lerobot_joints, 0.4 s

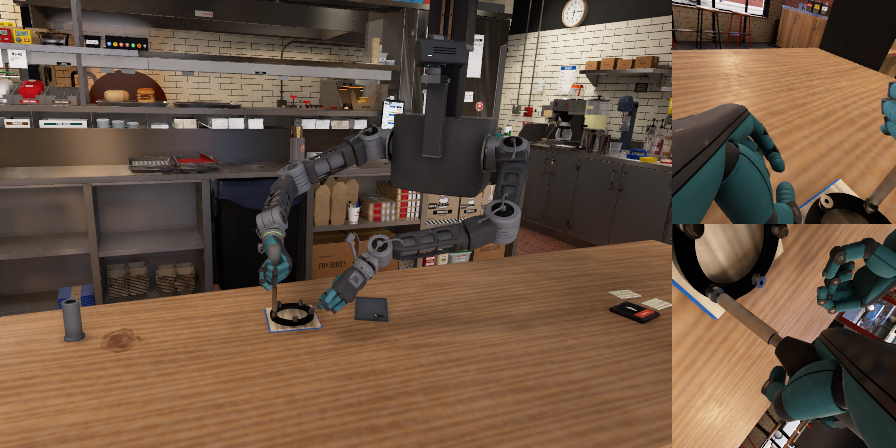R joints 60 41 -70 70 95 -21 -127, 769 -223 141, 96 -3 -28, -9 92 -38, 0, tips 37 65 102, 20 36 71, 5 37 70, -9 33 65. L joints 61 11 -85 68 16 -40 121, 679 -101 73, 24 -67 -71, -94 -35 0, 5, tips 18 -33 106, 18 -62 108, 6 -44 74, -10 -40 66. Torso joints 322. Base. Camera 1716 474 623, -86 -44 -27, -46 88 3
{"right_j1.pos": 59.8, "right_j2.pos": 40.9, "right_j3.pos": -70.2, "right_j4.pos": 70.0, "right_j5.pos": 94.8, "right_j6.pos": -20.8, "right_j7.pos": -126.8, "right_grip.pos": 0, "right_thumb_x.pos": 37.2, "right_thumb_y.pos": 65.2, "right_thumb_z.pos": 101.6, "right_index_x.pos": 19.8, "right_index_y.pos": 35.9, "right_index_z.pos": 70.8, "right_middle_x.pos": 5.4, "right_middle_y.pos": 37.0, "right_middle_z.pos": 69.6, "right_ring_x.pos": -9.4, "right_ring_y.pos": 33.3, "right_ring_z.pos": 65.2, "left_j1.pos": 60.9, "left_j2.pos": 10.8, "left_j3.pos": -84.7, "left_j4.pos": 67.7, "left_j5.pos": 15.5, "left_j6.pos": -39.7, "left_j7.pos": 121.4, "left_grip.pos": 5, "left_thumb_x.pos": 18.0, "left_thumb_y.pos": -32.8, "left_thumb_z.pos": 105.9, "left_index_x.pos": 18.1, "left_index_y.pos": -62.0, "left_index_z.pos": 108.1, "left_middle_x.pos": 6.4, "left_middle_y.pos": -43.5, "left_middle_z.pos": 73.8, "left_ring_x.pos": -10.1, "left_ring_y.pos": -40.1, "left_ring_z.pos": 66.0, "t1.pos": 322.3, "forward.pos": 0.0, "left.pos": 0.0, "turn_left.pos": 0.0}

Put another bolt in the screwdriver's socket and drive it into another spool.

{"right_j1.pos": 58.9, "right_j2.pos": 41.0, "right_j3.pos": -70.3, "right_j4.pos": 70.4, "right_j5.pos": 94.6, "right_j6.pos": -19.8, "right_j7.pos": -127.3, "right_grip.pos": 0, "right_thumb_x.pos": 34.0, "right_thumb_y.pos": 74.1, "right_thumb_z.pos": 96.5, "right_index_x.pos": 21.6, "right_index_y.pos": 45.0, "right_index_z.pos": 53.8, "right_middle_x.pos": 7.0, "right_middle_y.pos": 43.1, "right_middle_z.pos": 49.8, "right_ring_x.pos": -9.2, "right_ring_y.pos": 42.3, "right_ring_z.pos": 46.3, "left_j1.pos": 60.9, "left_j2.pos": 10.9, "left_j3.pos": -84.7, "left_j4.pos": 68.0, "left_j5.pos": 15.5, "left_j6.pos": -39.9, "left_j7.pos": 121.4, "left_grip.pos": 5, "left_thumb_x.pos": 18.1, "left_thumb_y.pos": -32.7, "left_thumb_z.pos": 105.4, "left_index_x.pos": 18.1, "left_index_y.pos": -61.8, "left_index_z.pos": 108.1, "left_middle_x.pos": 6.4, "left_middle_y.pos": -42.8, "left_middle_z.pos": 73.5, "left_ring_x.pos": -9.9, "left_ring_y.pos": -40.3, "left_ring_z.pos": 65.4, "t1.pos": 321.9, "forward.pos": -0.1, "left.pos": -0.1, "turn_left.pos": 0.0}
